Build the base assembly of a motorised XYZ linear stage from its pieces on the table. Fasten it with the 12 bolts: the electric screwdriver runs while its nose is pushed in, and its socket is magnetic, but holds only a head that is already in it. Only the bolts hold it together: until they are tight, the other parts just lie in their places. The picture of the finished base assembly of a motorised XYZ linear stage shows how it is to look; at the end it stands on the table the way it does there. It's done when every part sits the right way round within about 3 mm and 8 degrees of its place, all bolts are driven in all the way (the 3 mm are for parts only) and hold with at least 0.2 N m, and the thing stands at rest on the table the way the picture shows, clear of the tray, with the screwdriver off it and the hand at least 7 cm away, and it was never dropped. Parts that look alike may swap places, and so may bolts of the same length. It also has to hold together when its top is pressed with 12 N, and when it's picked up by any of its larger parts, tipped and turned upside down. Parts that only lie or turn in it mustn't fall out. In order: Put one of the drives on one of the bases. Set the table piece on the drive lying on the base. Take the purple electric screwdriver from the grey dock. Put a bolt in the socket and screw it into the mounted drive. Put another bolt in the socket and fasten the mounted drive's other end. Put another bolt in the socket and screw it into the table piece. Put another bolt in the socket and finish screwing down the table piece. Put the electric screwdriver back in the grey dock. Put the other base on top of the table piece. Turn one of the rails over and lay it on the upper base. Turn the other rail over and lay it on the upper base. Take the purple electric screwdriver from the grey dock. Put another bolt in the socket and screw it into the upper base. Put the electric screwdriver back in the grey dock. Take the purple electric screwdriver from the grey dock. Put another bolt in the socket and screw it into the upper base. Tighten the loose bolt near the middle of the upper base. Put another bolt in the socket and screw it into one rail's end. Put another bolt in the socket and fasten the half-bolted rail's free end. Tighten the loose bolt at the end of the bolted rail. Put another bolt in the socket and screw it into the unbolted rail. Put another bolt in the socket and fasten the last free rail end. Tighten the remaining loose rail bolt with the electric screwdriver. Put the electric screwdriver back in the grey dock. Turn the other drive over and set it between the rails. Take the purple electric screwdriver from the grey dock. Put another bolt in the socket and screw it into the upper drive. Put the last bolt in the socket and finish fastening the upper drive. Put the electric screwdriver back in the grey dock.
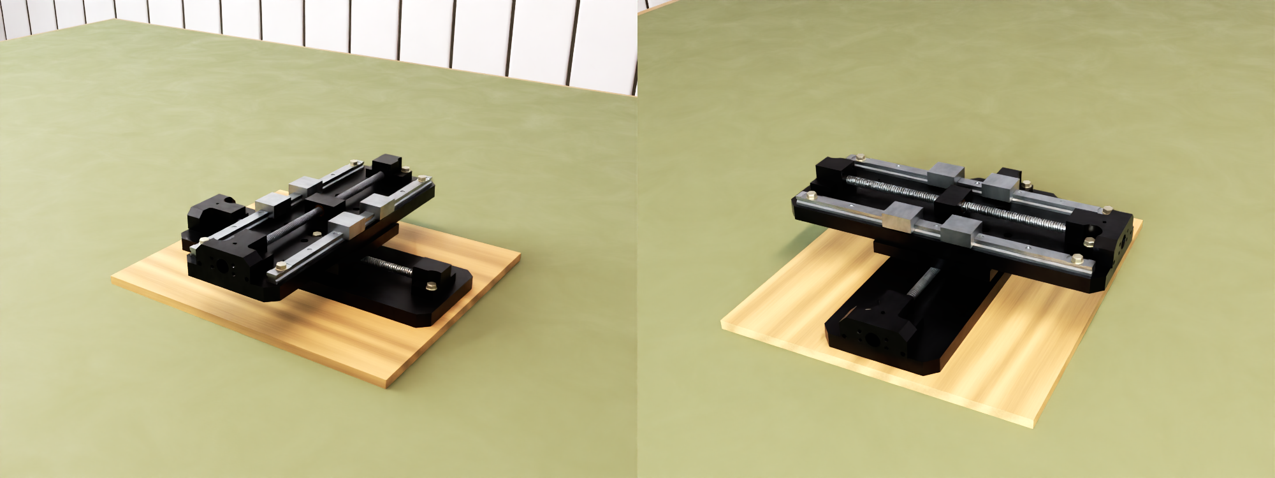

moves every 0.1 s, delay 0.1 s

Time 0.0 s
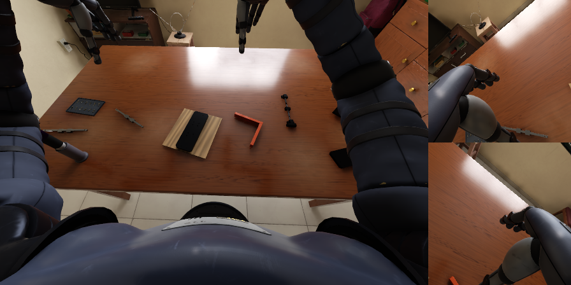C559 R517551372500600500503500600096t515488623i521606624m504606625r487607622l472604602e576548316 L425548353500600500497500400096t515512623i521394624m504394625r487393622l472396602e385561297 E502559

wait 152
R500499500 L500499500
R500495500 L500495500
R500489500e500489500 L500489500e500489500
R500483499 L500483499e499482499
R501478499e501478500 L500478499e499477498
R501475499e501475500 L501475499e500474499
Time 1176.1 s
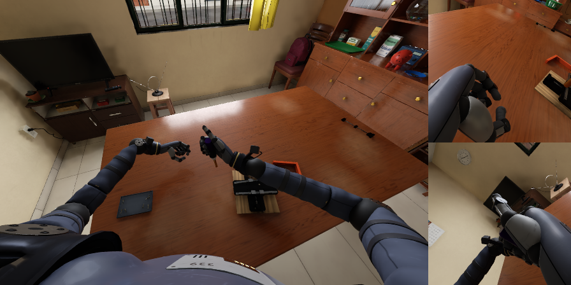C550 R481600327402495480480491598000t565596578i521543582m505539577r489536572l471543574e600602273 L464646348572557460451500413003t518466606i518440608m506457574r490460566l479461559e395612271 E509550

R480499497500495499500 L478500494500495500500 B500500491
R481499497500495499500 L478500493500495499500
R485499498500496499500 L482499494500496499500
R490500498 L489500495
R496500499 L495500498500499500500
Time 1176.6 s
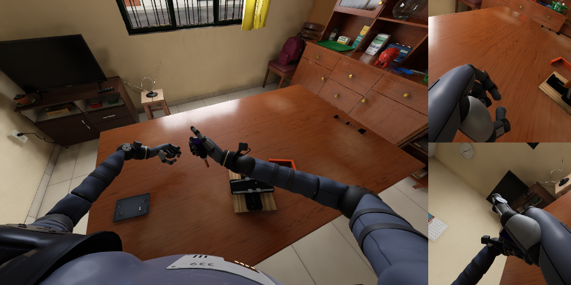C550 R471600325404496471472492596000t565596578i521543582m505539577r489536572l471543574e595599281 L454646345575557466459500409003t518466606i518440608m506457574r490460566l479461559e389610263 E509550

R499500499501499500500 L498500499
hold
R500499500500500499500m500501494
hold
hold
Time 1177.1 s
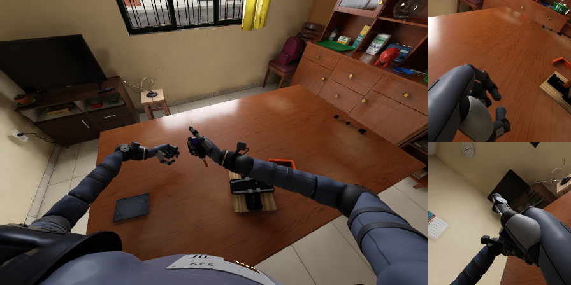C550 R470600325405496471471492595000t565596578i521543582m505539577r489536572l471543574e594599281 L452646344575557467460500408003t518466606i518440608m506457574r490460566l479461559e388610262 E509550

hold
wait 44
Lt500501500i500499500
R513499499 L512498505501502503500t499509501i498491500
R533499498 L532494513502506508500t499509500i499492500
R548500499 L547492518503508512500t500507501i499493500
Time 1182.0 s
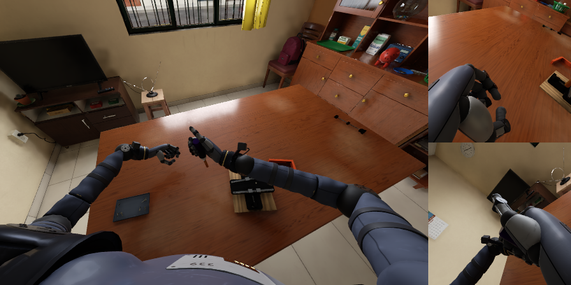C550 R471600325405496471471492595000t565596578i521543582m505539577r489536572l471543574e596598281 L453646344575557467460500409004t518467606i518439608m506457574r490460566l479461559e389610263 E509550

R552500500 L552492517503508514500t499508500i499492500
R551499500 L551493514504508514500t499507500i499493500
R548497499 L549494511504509513500t498510504i499490505
R548498499 L549495507505509513500t499506500i499495500
R550499499 L551496504506509513500t499509508i499489511
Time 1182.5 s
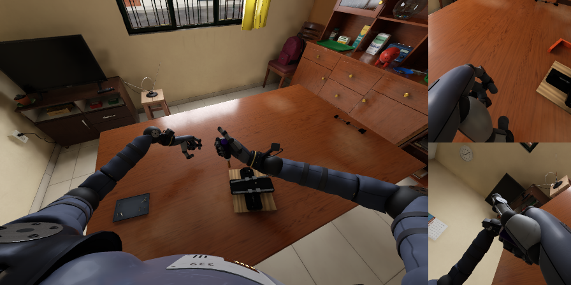C550 R498600325404496471472492596000t565596578i521543582m505539577r489536572l471543574e614584274 L479643353552575460445493417027t516482608i516424609m506457574r490460566l479461559e400609284 E509550

R551500499 L553497501506509513500t500510513i499488514
R550499499 L553498497506509513500t500510514i500490513
R549499499r500500496 L551499491507509513500t500507508i500496505
R549500499 L550500485507508512500t502504503
R549500499 L550501482507508512500
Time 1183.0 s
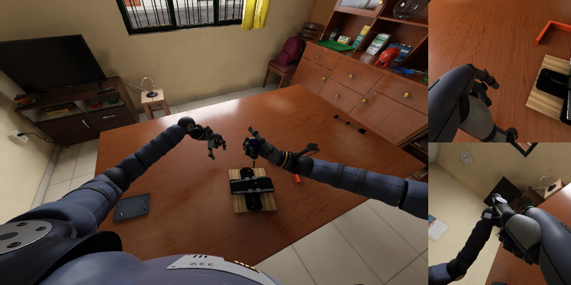C550 R522600325404496471471492596000t565596578i521543582m505539576r489536571l471543574e626572263 L503642353528588461435487425048t515495623i515409625m506457574r490460566l479461559e419607299 E509550

R549500499m500501494r500500495 L549502481508509511500
R549501500 L547503479508509511500t498500500
R549501500 L545505476508508510500
R549500500 L543506474508508510500
R549500500 L542507471508508509500
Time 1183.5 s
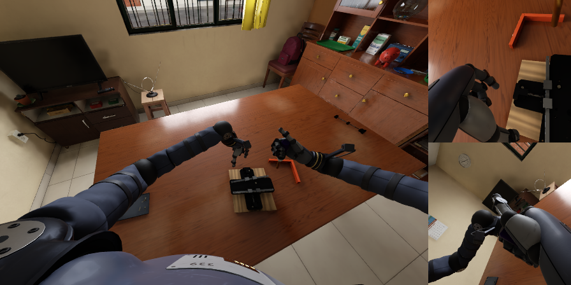C550 R551600325404496471471492595000t565596578i521542582m505538576r489535571l471543574e631566254 L531644343501596472426482435050t516498624i515408625m506457574r490460566l479461559e441606306 E509550

R546500500m500501494 L540507472507507508500
R540499499 L535507475506506507500
R531498499 L525505481505505505500e526494500
R520498500 L515504488504503503500
R509499500i500499494 L507502494502502502500e508494502
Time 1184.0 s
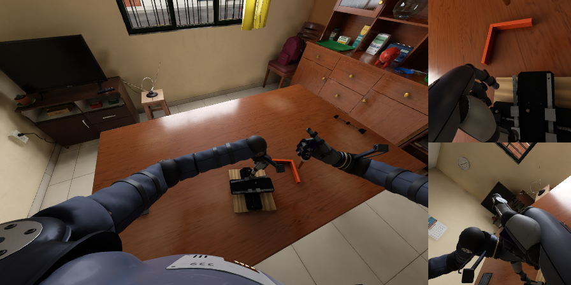C550 R574600324404496471471493595000t565596578i521542582m505538576r489535570l471543574e632564250 L549648330484597485422478442050t515498624i515408625m506457574r490460566l479461559e460604305 E509550

R502499500 L502501497
hold
Rl501499498
hold
Rm500501494
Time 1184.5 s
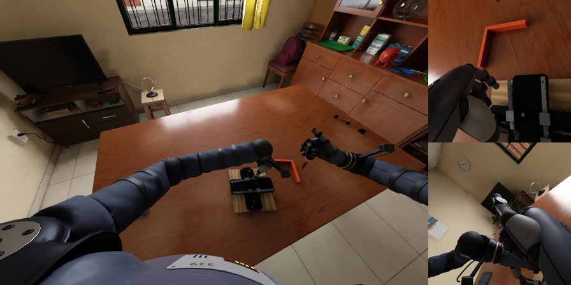C550 R577600325405496470471493595000t565596578i521542581m505538576r489535570l471543574e633564250 L551649328482597487421477443050t515498624i515408625m506457574r490460566l479461559e462603306 E509550

hold
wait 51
L501501500
L504505501e503497502
L506508502
L504511502e503496502
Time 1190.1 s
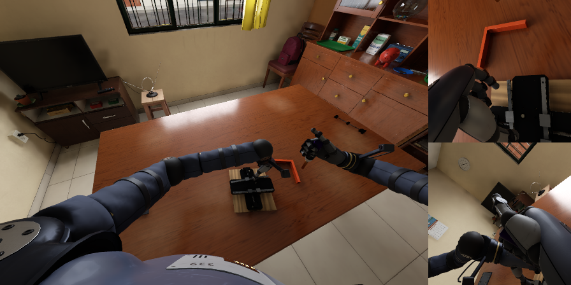C550 R577600325405496470471492595000t565596578i521542581m505538575r489535570l472542573e633564250 L552650329482597487421477443050t515498624i515408625m506457574r490460566l479461559e463602306 E509550

L501513500
L499513500e498498503
L499510499
L499505499e498495504
L500501497
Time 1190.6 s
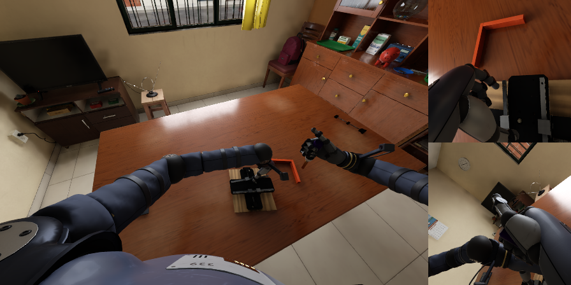C550 R577600325405496470471492595000t565596578i521542581m505538575r489535570l472542573e633564250 L553656329481597487421477443050t515498624i515408625m506457574r490460566l479461559e464601307 E509550

L500499496e499494505
L500500495
L500499497e499493505
L500499497
Rt497502501i500499496m500500496r500500497l500499498 L500499497e499493505
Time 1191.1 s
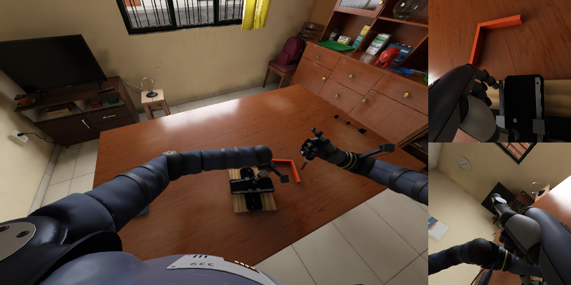C550 R577600324405496470471492595000t566595579i521542578m505538572r489535568l472543574e633564250 L553656327482597487421477443050t515498624i515408625m506457574r490460566l479461559e463598309 E509550

Rt497502500i500499496m500500496r500500497 L500500496
Rt493504499l500499497 L499500497e499493505
Ri500499496m500500496r500500497 L499500497
Rt495502499r500501495 L499500497
Rt496502499i501500495m500500495r500501496l500499498 L500499496
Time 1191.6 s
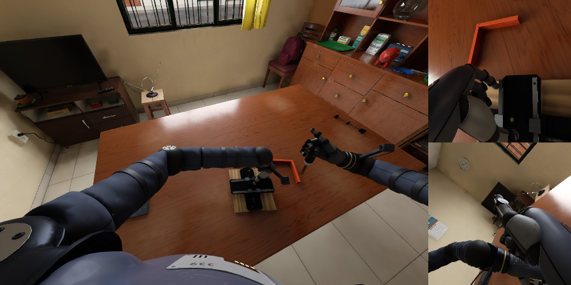C550 R577600325405496470471492595000t560598579i521541575m505537569r489534566l472542572e633564250 L553656326482597487421477443050t515498624i515408625m506457574r490460566l479461559e463595311 E509550

Rt496501500
Rt497501500i500499495
Ri500500497m500500496r500500497
Rt498501499i500500497m500500496r500500497l500499498 L499500500
Ri500500497
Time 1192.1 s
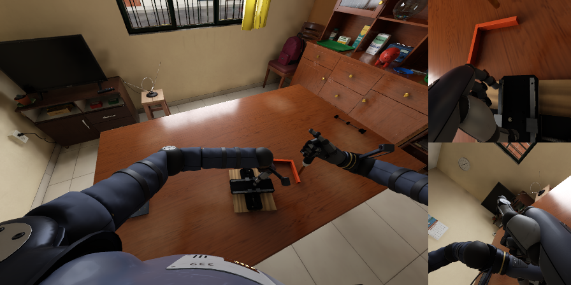C550 R577600325405496470471492595000t555600578i522540569m505537565r489534563l472541571e633564250 L553656325482597487421477443050t515498624i515408625m506457574r490460566l479461559e463595311 E509550

Ri500500497m500501496r500500497
Ri500500497m500501496 L500500500
Ri500500497r500500497l500500498
Ri500500497m500501496
Ri500500497r500500497
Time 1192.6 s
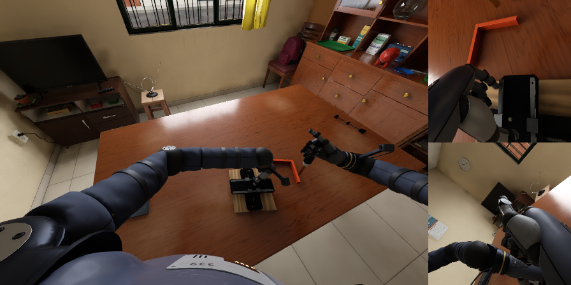C550 R577600325405496470471492595000t554600577i522540566m505536562r489533560l472540570e633564250 L553656325482597487421477443050t515498624i515408625m506457574r490460566l479461559e463596311 E509550

Ri500500497m500501496l500500498
Ri500500497r500501497
Ri500500497
Ri500500497m500501496r500501497l500500498
Ri500500497
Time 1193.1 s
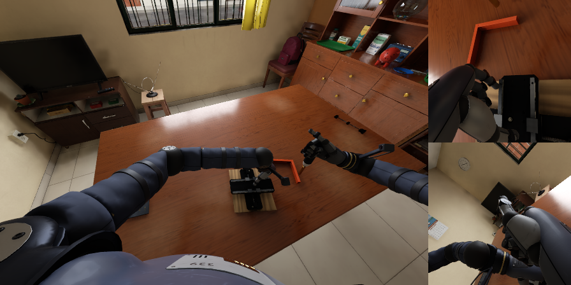C550 R577600325405496470471492595000t554600577i522538563m505535560r489533558l472539568e633564250 L553656325482597487421477443050t515498624i515408625m506457574r490460566l479461559e463596311 E509550

Ri500500497
Ri500501497m500501496r499501497l500500498
hold
hold
Rr500501497l500500498
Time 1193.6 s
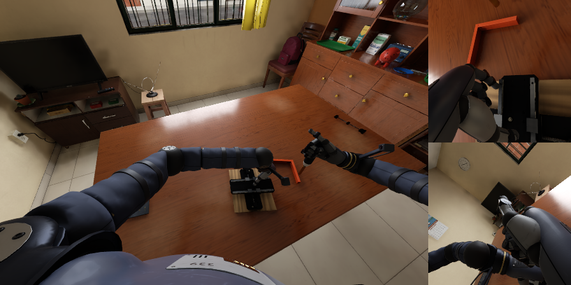C550 R577600325405496470471492595000t554600577i522538561m505535558r488532557l472538567e633564250 L553656325482597487421477443050t515498624i515408625m506457574r490460566l479461559e463596311 E509550

hold
hold
Rr500501497l500500498
hold
hold
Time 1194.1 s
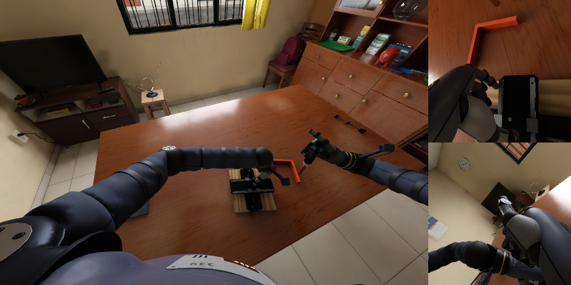C550 R577600325405496470471492595000t554600577i522538561m505535558r489532556l472537567e633564250 L553656325482597487421477443050t515498624i515408625m506457574r490460566l479461559e463596311 E509550

Ri500501498l500500498
hold
hold
Rl500500498
hold
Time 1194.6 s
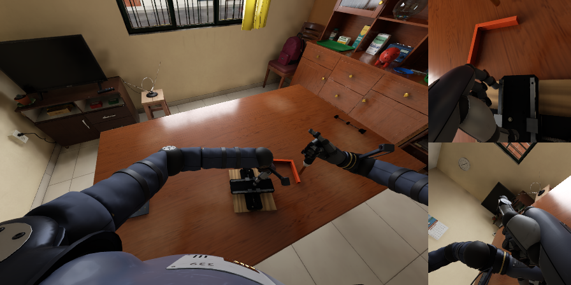C550 R577600325405496470471492595000t554600577i522537561m505534558r489532556l473537566e633564250 L553656325482597487421477443050t515498624i515408625m506457574r490460566l479461559e463596311 E509550

Rr500501497
hold
hold
Rl500500498
hold
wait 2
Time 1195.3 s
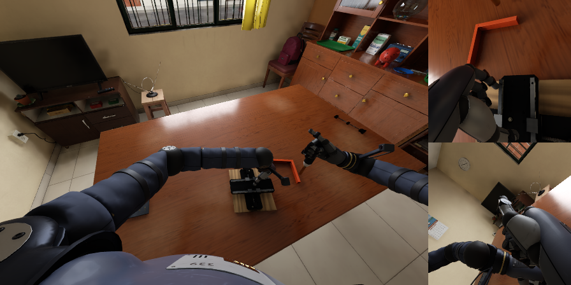C550 R577600325405496470471492595000t554600577i522537561m505534558r489532555l473536566e633564250 L553656325482597487421477443050t515498624i515408625m506457574r490460566l479461559e463596311 E509550

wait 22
L500497502
L500493504
L500485503
L500478501e498488508
L500474499e499482511
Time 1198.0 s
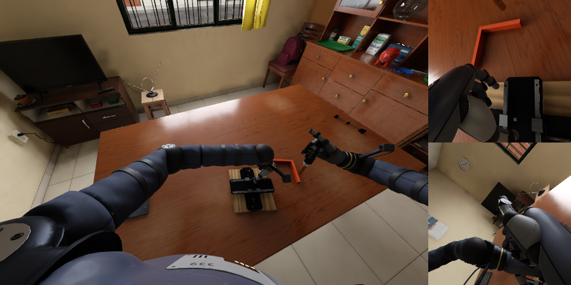C550 R577600325405496470471492595000t554600577i522537561m505534558r489532555l473536566e633564250 L553652326482597487421477443050t515498624i515408625m506457574r490460566l479461559e463594312 E509550

L500474497e500478512
L500480496
L500488497
L500495499
L500498500
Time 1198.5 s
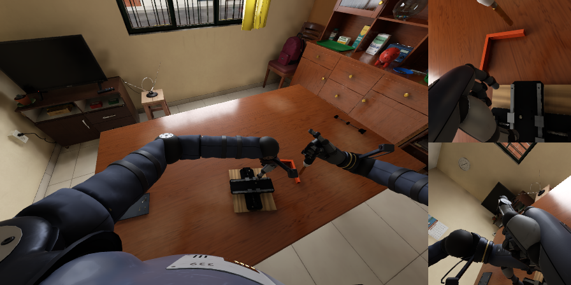C550 R577600325405496470471492595000t554600577i522537561m505534558r489532555l473536566e633564250 L554642325482597487421477443050t515498624i515408625m506457574r490460566l479461559e462587316 E509550

hold
hold
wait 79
L492500504
L475500512
L462501519e463497508
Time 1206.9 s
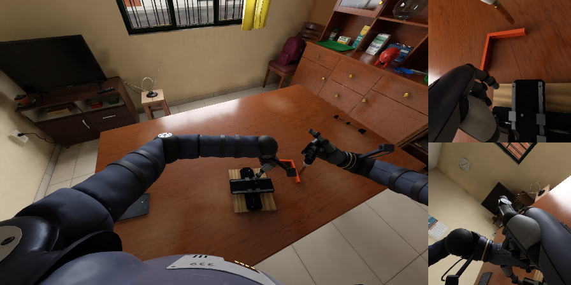C550 R577600325405496470471492595000t554600577i522537561m505534558r489532555l473536566e633564250 L553642326482597487421477443050t515498624i515408625m506457574r490460566l479461559e461586317 E509550

L457501522
L457500522
L457501521
L457501521
L456501520e461494499
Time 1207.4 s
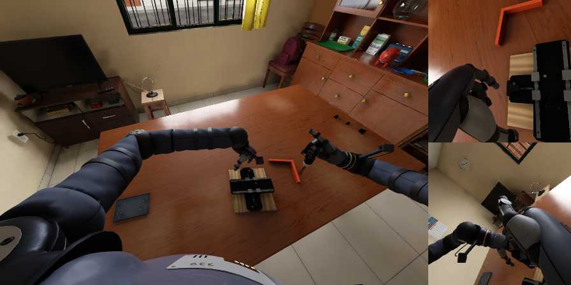C550 R577600325405496470471492595000t554600577i522537561m505534558r489532555l473536566e633564250 L531643337482597487421478443050t515498624i515408625m506457574r490460566l479461559e440585319 E509550

L456501520
L458501520
L459503520
L459505520
L460506520
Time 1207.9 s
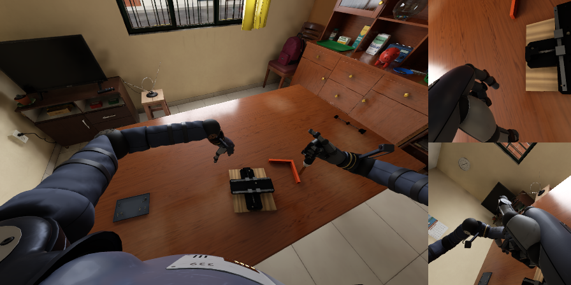C550 R577600325405496470471492595000t554600577i522537561m505534558r489532555l473536566e633564250 L506644349482597487421477443050t515498624i515408625m506457574r490460566l479461559e421583317 E509550

L464506518e476494493
L471505513
L481503508
L490502504
L496500502
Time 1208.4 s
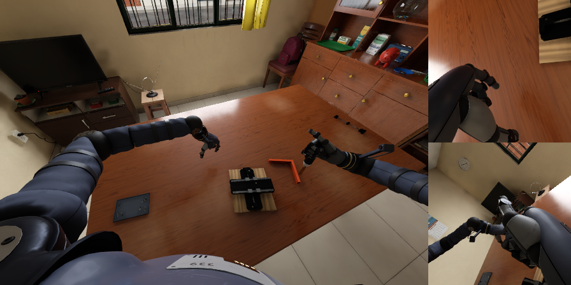C550 R577600325405496470471492595000t554600577i522537561m505534558r489532555l473536566e633564250 L491646356482597487421478443050t515498624i515408625m506457574r490460566l479461559e410581313 E509550

hold
L500500500
hold
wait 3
R499500501 L499499499 B496500503
R496500503500499499500 L495499499500499500500 B487500510
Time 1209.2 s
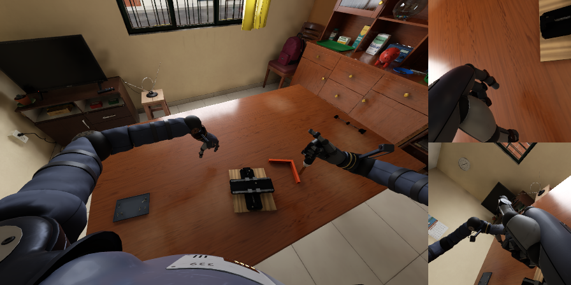C550 R577600325405496470471492595000t554600577i522537561m505534558r489532555l473536566e633564250 L490647356482597487421477443050t515498624i515408625m506457574r490460566l479461559e409581313 E509550

R492498504500498499500 L489499499500498500500 B477500518
R487496504501497499500 L484498497501497499500 B467499525
R485497505501497500500 L482498496501496499500 B459499532
R487500509500497500500 L484499497500497500500 B448498545
R479502517500495500500 L474502499499495501500 B433496568
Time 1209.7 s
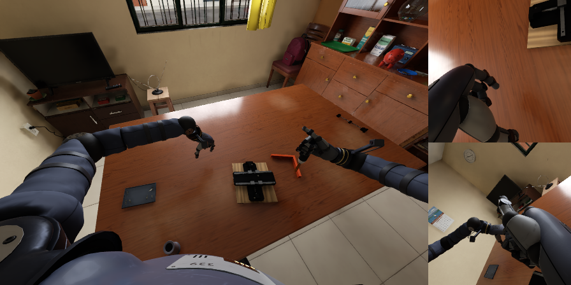C550 R573601328406496467467493594000t554600577i522537561m505534558r489532555l473536566e632565254 L485646356483598486424478439050t515498624i515408625m506457574r490460566l479461559e407581315 E509550

R467494508501494499500e489502526 L465497491501494499500 B433496559
R481492495 L480494490 B435497552
R501497493501500499500 L502498495500500500500 B434497552
R513503500500502500500 L513500502 B434497551
B435496552
